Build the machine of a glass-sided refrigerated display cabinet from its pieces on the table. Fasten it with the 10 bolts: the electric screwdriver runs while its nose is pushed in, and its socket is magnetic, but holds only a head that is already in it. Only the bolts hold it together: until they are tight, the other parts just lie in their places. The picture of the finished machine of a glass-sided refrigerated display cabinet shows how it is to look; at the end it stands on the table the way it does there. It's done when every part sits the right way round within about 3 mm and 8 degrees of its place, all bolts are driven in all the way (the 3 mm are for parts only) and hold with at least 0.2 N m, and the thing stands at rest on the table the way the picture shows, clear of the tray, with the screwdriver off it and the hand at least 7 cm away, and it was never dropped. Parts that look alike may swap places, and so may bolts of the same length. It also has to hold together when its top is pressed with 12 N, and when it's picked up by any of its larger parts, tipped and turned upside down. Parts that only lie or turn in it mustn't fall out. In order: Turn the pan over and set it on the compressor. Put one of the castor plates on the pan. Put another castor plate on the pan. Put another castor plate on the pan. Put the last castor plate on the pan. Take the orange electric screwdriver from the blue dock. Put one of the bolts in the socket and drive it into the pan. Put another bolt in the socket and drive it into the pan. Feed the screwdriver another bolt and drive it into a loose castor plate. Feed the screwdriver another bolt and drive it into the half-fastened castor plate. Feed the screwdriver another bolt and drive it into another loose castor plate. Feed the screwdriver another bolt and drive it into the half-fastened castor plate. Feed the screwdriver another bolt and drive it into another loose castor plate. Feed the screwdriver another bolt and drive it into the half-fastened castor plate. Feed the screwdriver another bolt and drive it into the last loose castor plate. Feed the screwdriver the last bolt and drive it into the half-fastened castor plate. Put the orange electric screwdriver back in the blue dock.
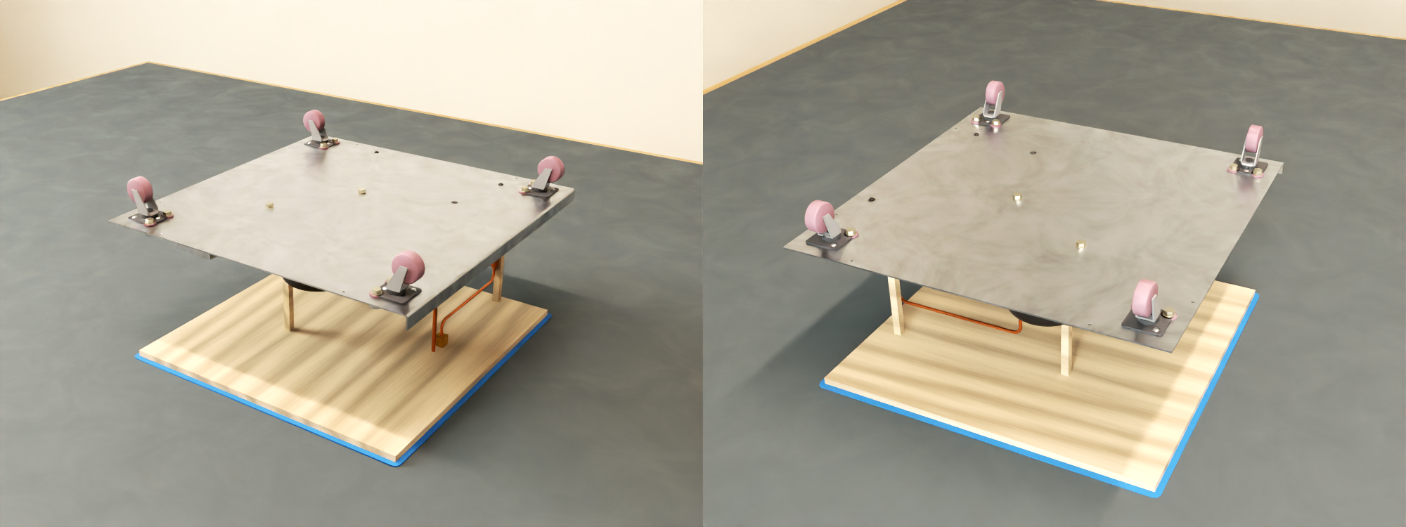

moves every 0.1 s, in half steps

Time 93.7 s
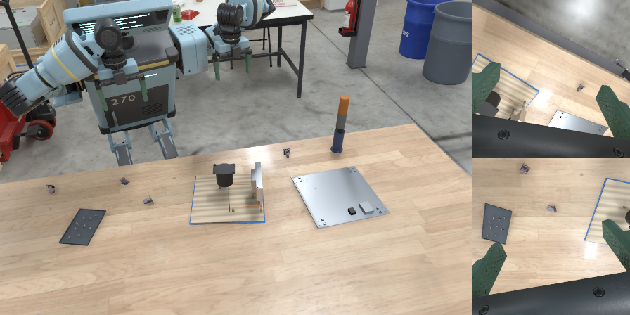C538 R410642497500600499591500540110e344622481 L491653562500600500591500541110e520613632

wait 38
L502500500500498500500
L506500501498494502500
L509500503498490502500
L511502504498488502500e500508512
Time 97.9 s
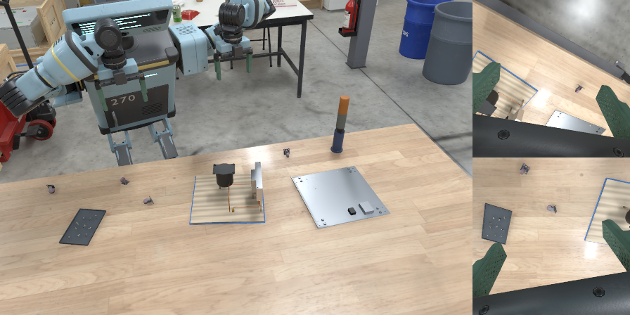C538 R410642497500600499591500540110e344622481 L493653562499600499590501544110e520614633

L513502504496486503500
L515502504495482505500e501516518
L519502505497478507500
L521504505497476507500e501520518
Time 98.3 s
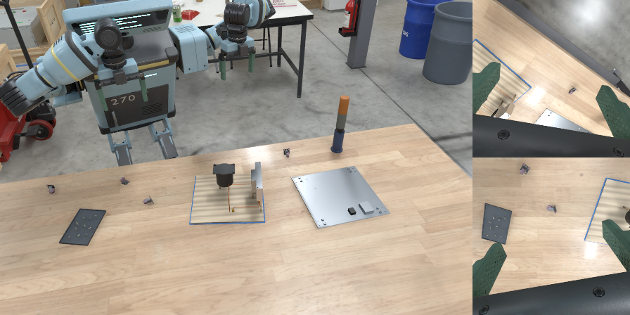C538 R410642497500600499591500540110e344622481 L496653563495600496583506556110e521618636

L521506505495476507500e501524520
L521506505495474509500e503528520
L521510503496472511500e505532517
L522514500496470511500e507536515
